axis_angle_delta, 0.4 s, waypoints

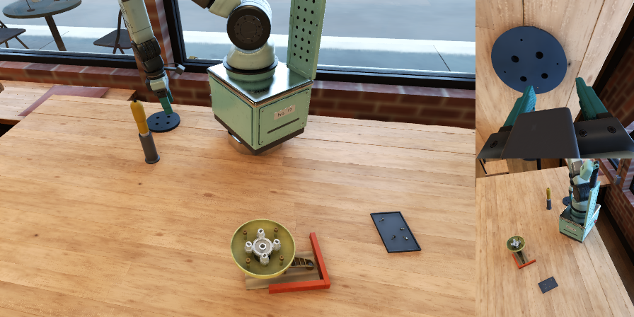R 186 -299 52, -13 6 -99, -43 -90 0, 68. Camera 496 680 667, -39 -63 -67, -83 55 -4

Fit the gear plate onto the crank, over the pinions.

position: 0.8 0.6 0.0; rotation: 0.17 0.22 -0.96 22.1; gripper: 6.2
